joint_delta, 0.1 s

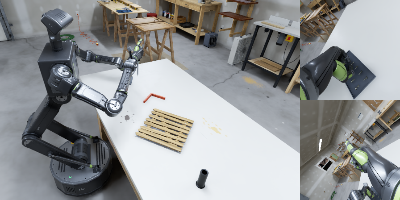R joints 58 22 -50 104 66 -21 85, 494 110 429, -21 97 10, 97 20 12, 0, tips 68 93 79, 22 40 73, 5 35 65, -12 32 63, -28 42 72. L joints 25 52 -38 105 21 -86 93, 483 368 23, 8 -11 -99, -56 -83 5, 0, tips 18 -36 106, 18 -58 108, 7 -44 74, -10 -40 66, -22 -39 59. Torso joints 397. Base. Camera 274 -1210 942, 21 78 -59, 97 -23 4

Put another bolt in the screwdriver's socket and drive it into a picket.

R516508486493545510474501t496502500i499501495m500503496r500502496l500500499 L525470476470464441504500t500500500i500500500m500500500r500500500l500500500 B500500500
